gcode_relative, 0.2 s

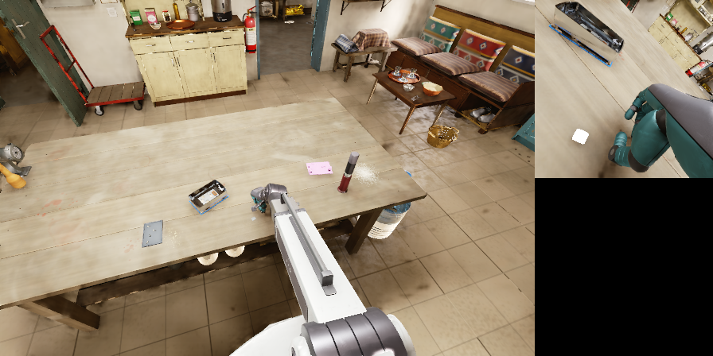R 661 12 23, 0 0 -100, 96 27 0, 9, tips 17 28 104, 18 67 105, 6 36 87, -8 31 78, -19 33 70. Base. Camera 30 149 905, 66 -19 -73, -27 -96 0

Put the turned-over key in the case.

G91 G1 X-8.2 Y5.3 Z2.7 A0.0 B0.0 C1.5 S8.4
